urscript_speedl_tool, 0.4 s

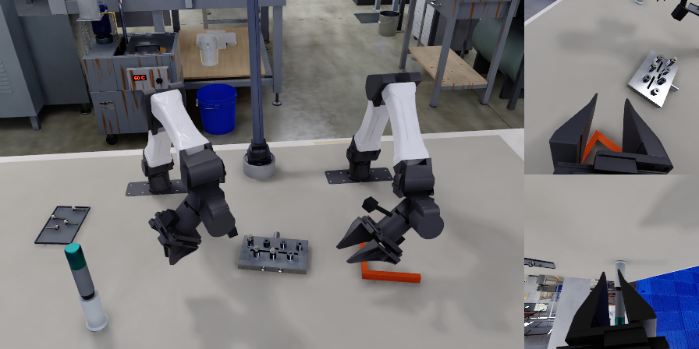R -209 752 746, -63 74 -24, 53 18 -83, 21. L 178 757 762, -72 64 -27, -34 1 94, 45. Camera 847, -1 58 81, 100 1 0

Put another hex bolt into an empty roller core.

speedl(in_tool([-0.134, -0.151, 0.131, 0.31, 0.50, 0.20]), a=5) # right
rq_move(185) # right
speedl(in_tool([0.000, 0.000, 0.000, 0.00, 0.00, 0.00]), a=5) # left
rq_move(100) # left
